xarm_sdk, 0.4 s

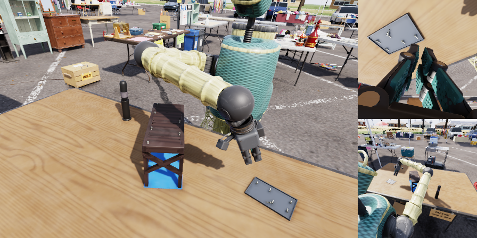R 725 181 154, -35 32 -88, -84 -53 15, 8. Base. Camera 1244 162 564, -77 -36 -53, -45 89 5
arm.set_servo_cartesian([724.9, 180.8, 153.9, 170.5, 27.0, -62.2])
arm.set_gripper_position(64)
base.move(0.0, 0.0, 0.0)

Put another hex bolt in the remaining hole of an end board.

arm.set_servo_cartesian([714.2, 234.7, 101.6, 179.4, 18.6, -28.0])
arm.set_gripper_position(70)
base.move(0.0, 0.1, 0.0)
